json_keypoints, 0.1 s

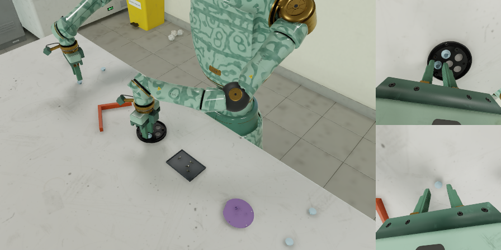R 500 -465 808, 0 0 -100, -24 -97 0, 40. L 505 -11 787, -1 -1 -100, -97 -24 1, 21. Camera 989 649 1630, -51 -49 -71, -69 72 0
{"right": {"points": [500.3, -465.7, 928.0, 507.4, -435.8, 808.1, 492.8, -494.5, 807.9]}, "left": {"points": [506.0, -10.2, 906.8, 485.3, -16.1, 787.0, 525.1, -6.2, 786.7]}}

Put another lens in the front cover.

{"right": {"points": [500.0, -465.5, 928.3, 507.2, -435.6, 808.5, 492.6, -494.3, 808.2]}, "left": {"points": [505.5, -8.4, 912.2, 485.7, -14.2, 792.4, 523.4, -4.8, 792.0]}}
